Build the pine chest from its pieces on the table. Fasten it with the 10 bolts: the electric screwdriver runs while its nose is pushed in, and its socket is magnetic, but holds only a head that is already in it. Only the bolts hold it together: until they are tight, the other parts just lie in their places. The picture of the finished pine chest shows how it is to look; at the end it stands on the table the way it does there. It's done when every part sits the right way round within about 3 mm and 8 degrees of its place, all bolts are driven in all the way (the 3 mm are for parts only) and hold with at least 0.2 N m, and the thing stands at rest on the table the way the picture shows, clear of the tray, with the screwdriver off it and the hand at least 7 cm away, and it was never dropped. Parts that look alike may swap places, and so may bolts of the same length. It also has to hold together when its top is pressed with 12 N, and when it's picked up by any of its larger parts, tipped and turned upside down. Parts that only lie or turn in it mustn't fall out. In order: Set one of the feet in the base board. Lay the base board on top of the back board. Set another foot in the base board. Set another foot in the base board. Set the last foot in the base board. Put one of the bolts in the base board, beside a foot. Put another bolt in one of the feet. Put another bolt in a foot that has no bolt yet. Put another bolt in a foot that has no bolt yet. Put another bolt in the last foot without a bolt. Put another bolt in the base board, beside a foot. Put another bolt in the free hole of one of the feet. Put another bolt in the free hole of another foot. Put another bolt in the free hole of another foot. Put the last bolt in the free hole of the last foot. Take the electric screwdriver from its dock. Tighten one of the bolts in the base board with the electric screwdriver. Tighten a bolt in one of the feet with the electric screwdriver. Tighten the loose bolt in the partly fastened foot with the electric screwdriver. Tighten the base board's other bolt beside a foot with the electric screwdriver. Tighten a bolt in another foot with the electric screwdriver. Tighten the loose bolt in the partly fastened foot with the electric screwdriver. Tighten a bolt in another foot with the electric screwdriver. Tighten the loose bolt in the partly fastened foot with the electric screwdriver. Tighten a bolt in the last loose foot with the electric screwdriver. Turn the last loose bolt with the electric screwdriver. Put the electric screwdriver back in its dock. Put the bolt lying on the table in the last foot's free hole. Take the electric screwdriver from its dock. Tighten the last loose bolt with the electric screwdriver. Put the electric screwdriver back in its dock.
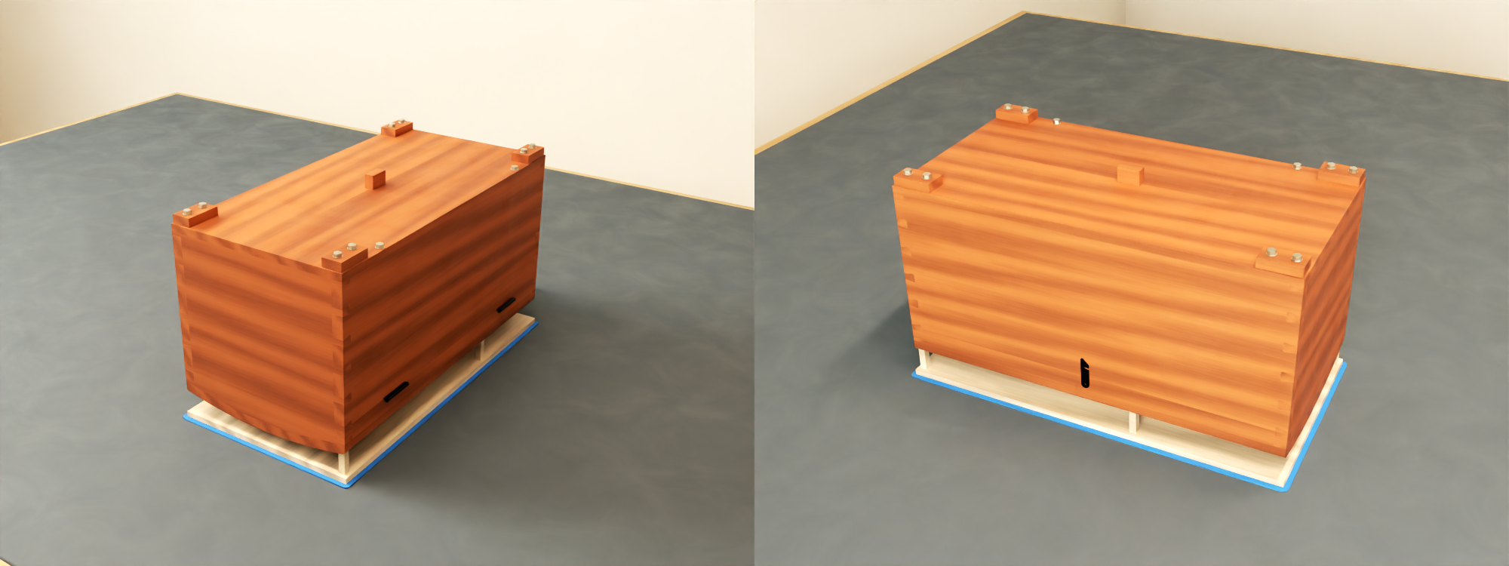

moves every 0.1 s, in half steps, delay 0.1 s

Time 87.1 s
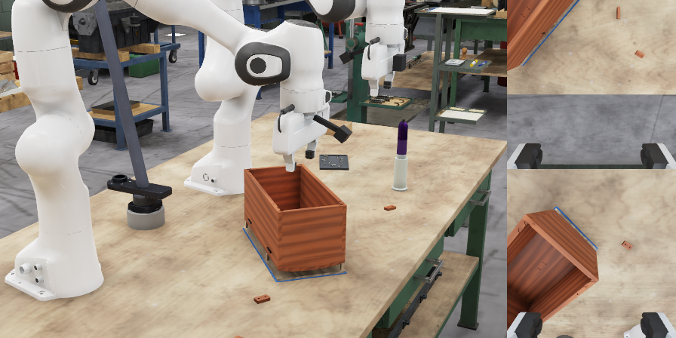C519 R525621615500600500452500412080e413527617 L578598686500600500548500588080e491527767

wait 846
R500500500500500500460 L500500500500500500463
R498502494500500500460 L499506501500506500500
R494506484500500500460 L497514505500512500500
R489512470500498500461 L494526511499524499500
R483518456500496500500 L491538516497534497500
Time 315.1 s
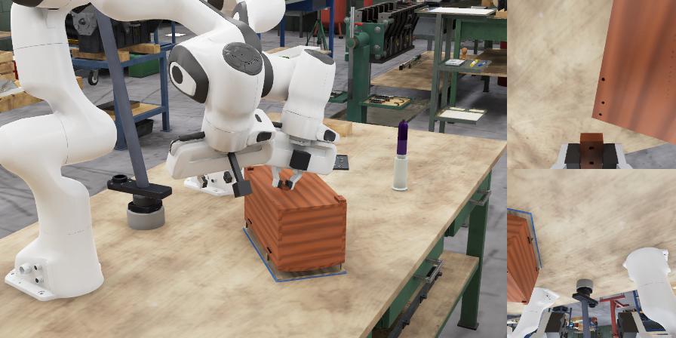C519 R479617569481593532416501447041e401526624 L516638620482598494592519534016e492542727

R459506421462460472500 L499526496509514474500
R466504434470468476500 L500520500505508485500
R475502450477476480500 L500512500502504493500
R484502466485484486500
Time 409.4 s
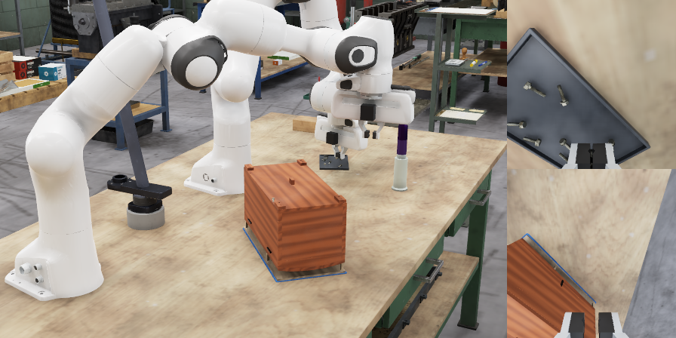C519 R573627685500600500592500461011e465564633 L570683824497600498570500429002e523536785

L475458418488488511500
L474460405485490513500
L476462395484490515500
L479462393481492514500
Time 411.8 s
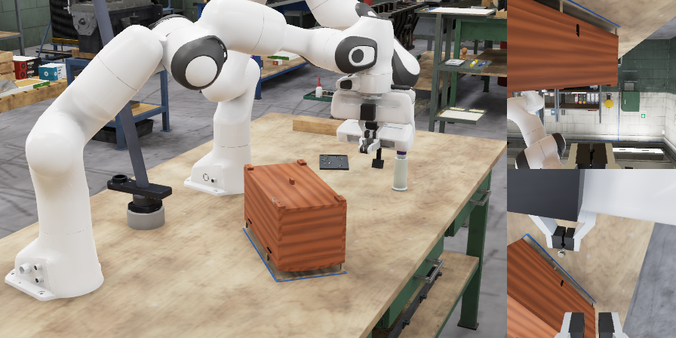C519 R573627685500600500592500461011e465564633 L572638694450527418586501448002e522537760

L510490457483498507500
L504494472488498505500
L499498484
L499498493
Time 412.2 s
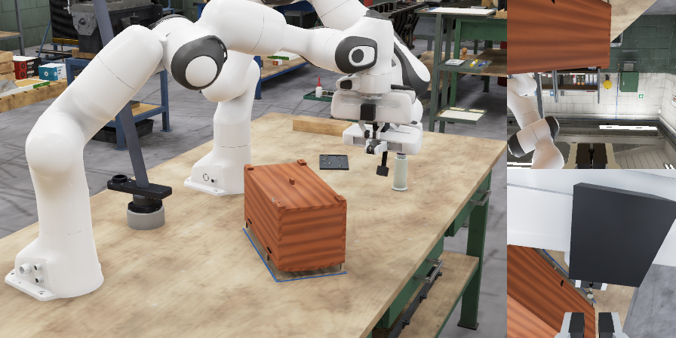C519 R573627685500600500592500461011e465564633 L573636685449515415586500449002e525539758

hold
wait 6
L499500499
hold
hold
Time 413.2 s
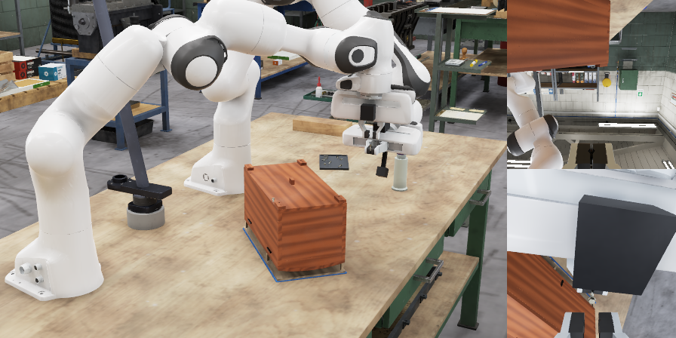C519 R573627685500600500592500461011e465564633 L573636685449515415586500449002e525539758

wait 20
R500504500
R499510499
R499518499
R500522497
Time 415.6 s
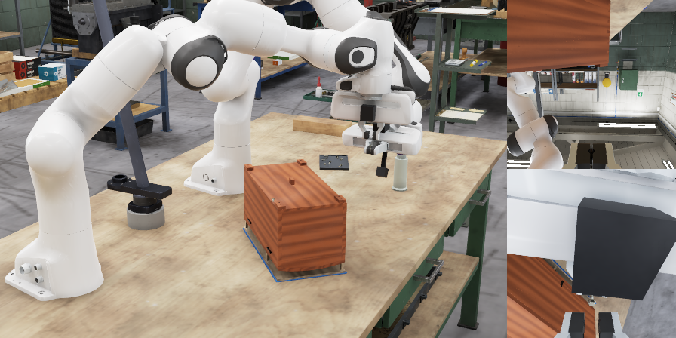C519 R573629685500600500592500461011e465564633 L573636685449515415586500449002e525539758

R499520499
R499516499
R500508500
R501504499
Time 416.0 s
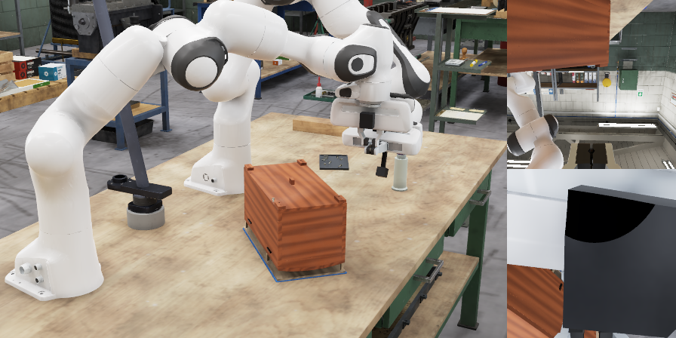C519 R572632684500600500592500461011e465565633 L573636685449515415586500449002e525539758

R500502500
hold
hold
R501500501500500500489
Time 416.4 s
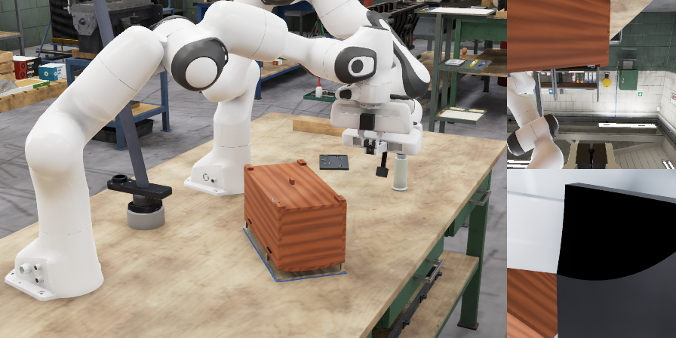C519 R572633684500600500592500461011e465565633 L573636685449515415586500449002e525539758

hold
hold
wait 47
L500500500500500500515
L500500500500500500508
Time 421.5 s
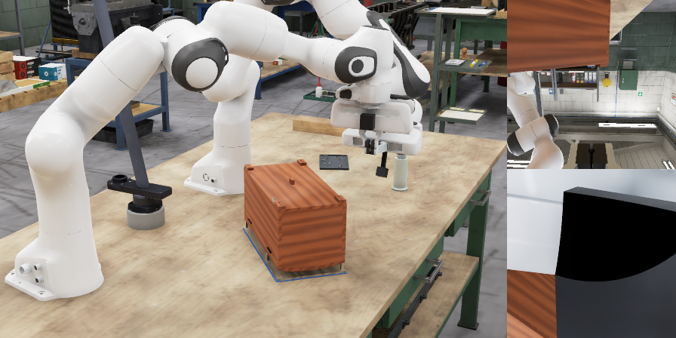C519 R573633685500600500592500461006e466565633 L573636685449515415586500449002e525539758

hold
hold
hold
L503500503
L504500507
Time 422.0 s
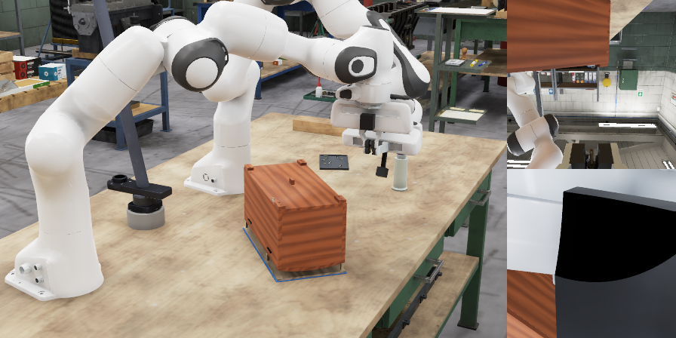C519 R573633685500600500592500461006e466565633 L573636685449515415586500449010e525539758

R499498499 L508502515501498499500
R497496497 L508504525504498499504
R495494494500496500500 L509506540509500495500
R486492491500490500500 L508510554515498492500
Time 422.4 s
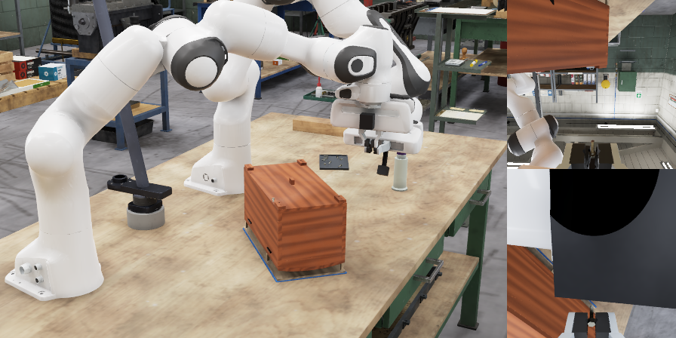C519 R572632684500600500593500462006e465564632 L574637690450518415586500450014e524538760

R476488482500482500500 L504516571521496487497
R462480472500476500500 L499522584526494485500
R448480460500466500500 L494524596534492484500
R435480451501456501500 L491526604538490482500
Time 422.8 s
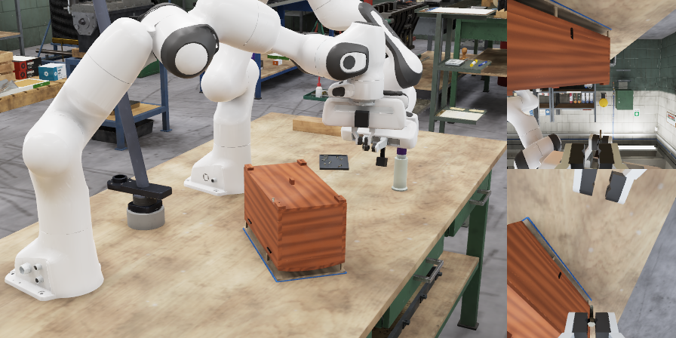C519 R564629679501600499598499480006e458554627 L575641707457538418589500454011e517533765

R426482440501450501500 L491528610539488481500
R419484433501446501500 L489528611538488482500
R415492428500442503500 L488528613539486484500
R415496426500442503500 L488528613538484485500
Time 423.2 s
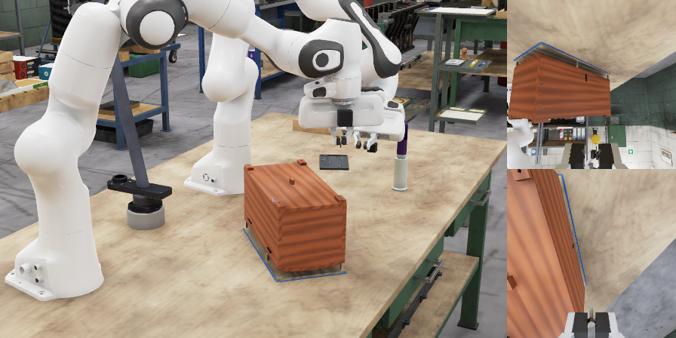C519 R548626665501600500598499520006e442539619 L573647731471563428593500463011e504528772

R418500420500442503500 L488526613536482487500
R421504417499442501500 L488526613536480489500
R426510414500440503500 L488526613535478491500
R431514414500436503500 L488526613534478494500
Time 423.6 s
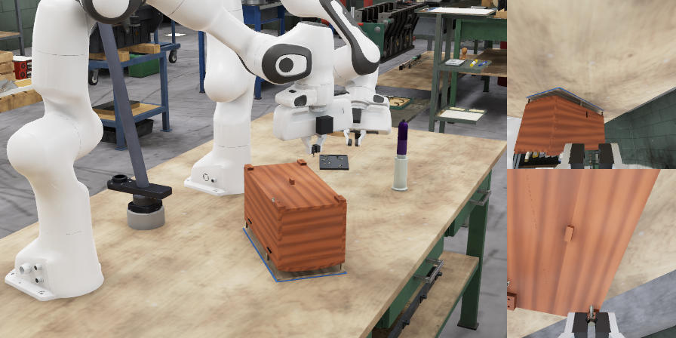C519 R531627648501600500579499561006e424530619 L570653755486581443597500476011e494527778

R440520412500430503500 L486524614533476495500
R445524415500426500500 L486524614531476496500
R455526419500424500500 L486528614530474497500
R464528430499422501500 L488530613528472499500
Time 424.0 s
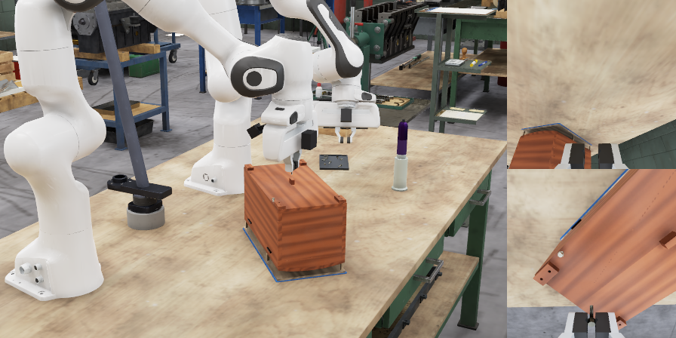C519 R520632631501600501536498593006e413527621 L567658778497592460600500494011e489526781

R476530443499428501500 L486530614530470500500
R483532456499436501500 L486528614528468502500
R490528471499448501500 L488530613527464503500
R494524481499460499500 L489534611524462506500
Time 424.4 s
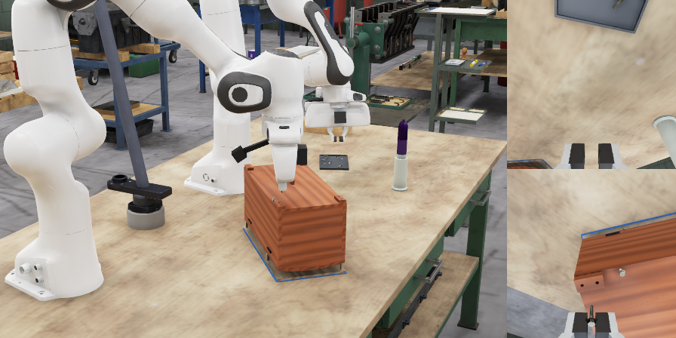C519 R516638621500600501488499599006e413527620 L565664802504597478598500518011e494527782

R498518491500476500500 L488540610522458507500
R499514496500488500500 L486542611519454507500
R501508499 L485546604518452508500
R500504500 L486548596515450508500
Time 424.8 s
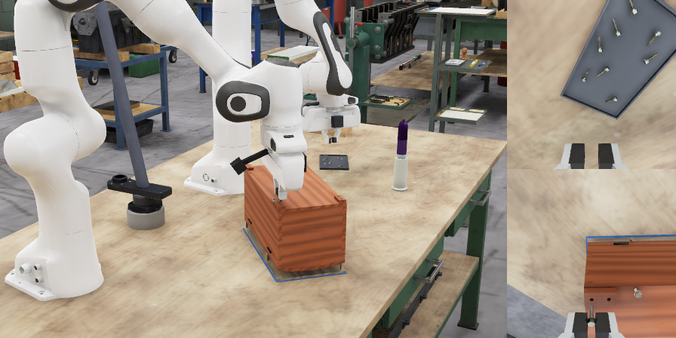C519 R515642620500600501476500597006e415528619 L562672825503600492588501548011e508530786

R500502500500500500500 L487548579511454506500
L489544563510460505500
L493538544508468503500
L495530531504476502500
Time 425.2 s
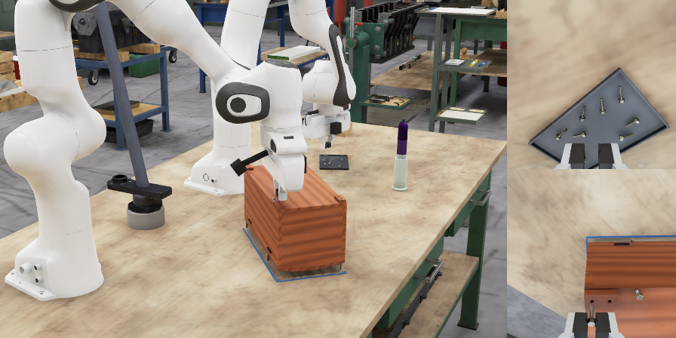C519 R515642620500600500476500597006e415528619 L560681838500600499570501572011e522537790

L499520517501488501500
L500510506501496501500
L501504499
hold
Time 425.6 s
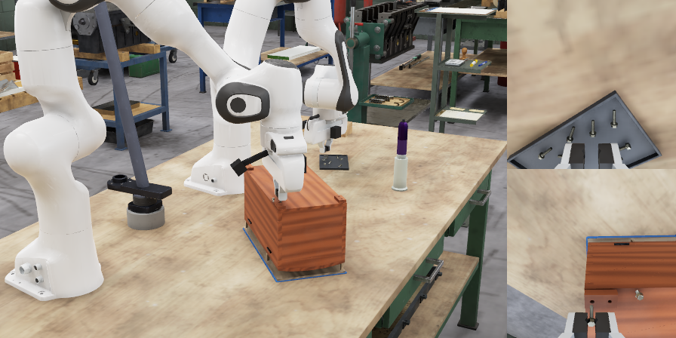C519 R515642620500600501476500597006e415528619 L560684840500600500566500576011e525539791

hold
L500500500
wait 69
R500500500500498500500
R501502501500496500500 L503504500
R501502501500492500500 L504508499
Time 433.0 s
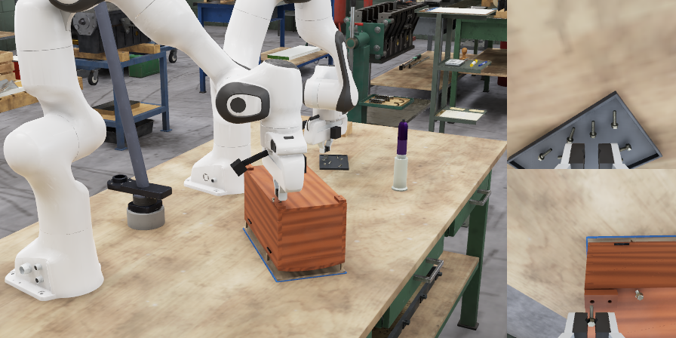C519 R515642620500600501475500597006e415528619 L560684840500600500566500575011e525539791

R501502501500488500500 L504512496
R500504500500486500500 L506514495
R500506500500488500500 L507516493500502500500
R501506499500490500500 L507516496
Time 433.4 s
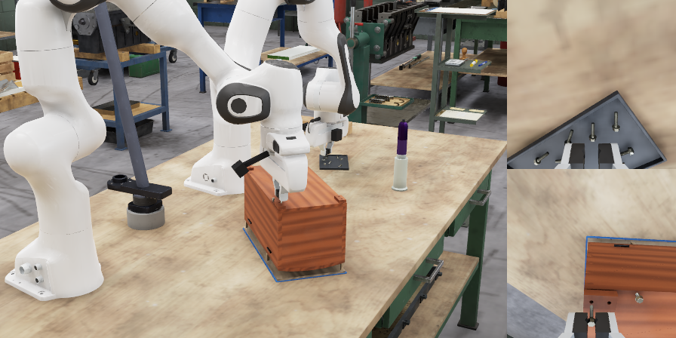C519 R515643620500600500467500594006e416528619 L561687840499600500566501575011e528541792

R501506499 L506514498
R500506500 L501510499
R500506500 L499508499
L500504500
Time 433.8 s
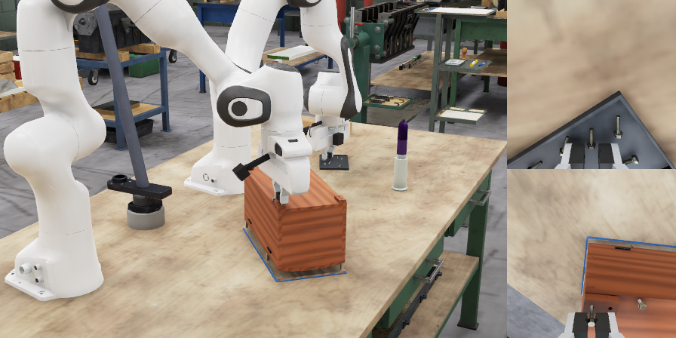C519 R516644620500600501464500593006e417528618 L562689839499600500566501575011e530543793

hold
hold
L500500500
L500500500500500500497
L500500500500500500504
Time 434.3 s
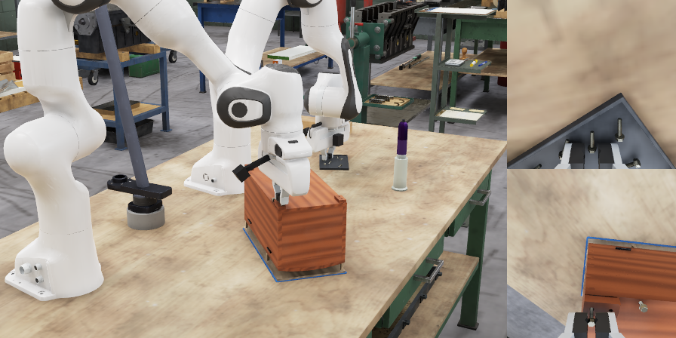C519 R516644620500600500464500593006e417528618 L562690839499600500566501575011e530543794

hold
L500500500500500500506
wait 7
L503500497
L506498495
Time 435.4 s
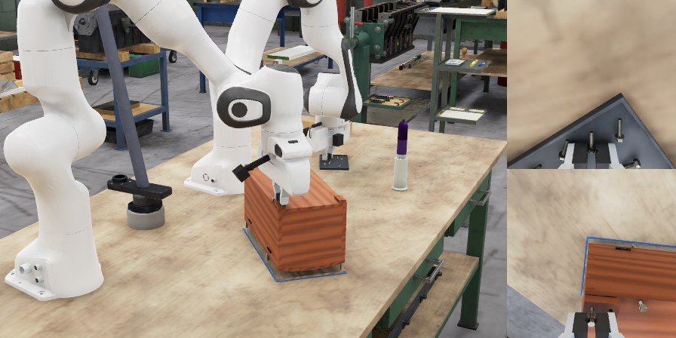C519 R516644620500600500464500593006e417528618 L562690839499600500566501575007e530543794

L509496492
L510498491
L508500491
L505502493
